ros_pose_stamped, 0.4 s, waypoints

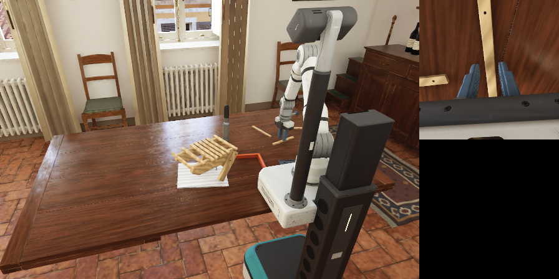R 513 -107 30, 0 0 -100, -96 -29 0, 28. Base. Camera -794 689 874, 84 -22 -50, -25 -97 0
pose: {position: {x: 0.5128, y: -0.1070, z: 0.0298}, orientation: {x: -0.802, y: 0.597, z: 0.001, w: 0.001}}
gripper: {position: 0.0280}
base: {forward: 0.0000, left: 0.0000, turn_left: 0.000}

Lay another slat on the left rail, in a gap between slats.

pose: {position: {x: 0.5287, y: -0.1647, z: 0.0272}, orientation: {x: -0.802, y: 0.597, z: -0.001, w: -0.001}}
